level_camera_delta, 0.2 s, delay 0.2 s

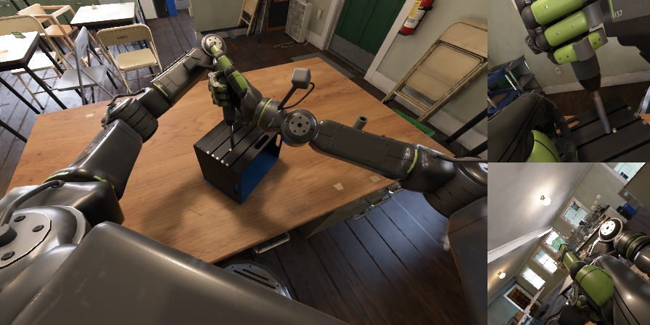R -96 206 342, -99 -8 -13, -11 -15 98, 0, tips 64 95 80, 22 34 63, 6 32 58, -12 29 54, -28 42 70. L -7 374 405, 4 92 -39, -78 27 57, 3, tips 18 -34 106, 18 -60 108, 6 -44 74, -10 -40 66, -21 -39 60. Base. Camera 607, 0 81 59, 100 0 0

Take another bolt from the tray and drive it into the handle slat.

R500492500500500499500t500500500i500502499m500504498r500503496l500500498 L500500500500500500499t500500500i500500500m500500500r500500500l500500500 B500500500
